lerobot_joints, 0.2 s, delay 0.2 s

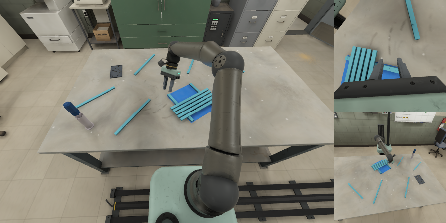R joints 14 58 44 69 -16 88 -111, 578 136 100, -46 19 -87, 65 74 -18, 34. Torso joints 431. Base. Camera 5 149 672, 57 -1 -82, -2 -100 0
{"j1.pos": 14.2, "j2.pos": 57.6, "j3.pos": 43.8, "j4.pos": 69.1, "j5.pos": -15.9, "j6.pos": 87.6, "j7.pos": -111.2, "grip.pos": 31, "t1.pos": 431.3, "forward.pos": 0.0, "left.pos": 0.0, "turn_left.pos": 0.0}

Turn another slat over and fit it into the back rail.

{"j1.pos": 9.2, "j2.pos": 66.3, "j3.pos": 48.9, "j4.pos": 61.1, "j5.pos": -9.5, "j6.pos": 89.3, "j7.pos": -114.9, "grip.pos": 31, "t1.pos": 431.3, "forward.pos": 0.0, "left.pos": 0.0, "turn_left.pos": 0.0}
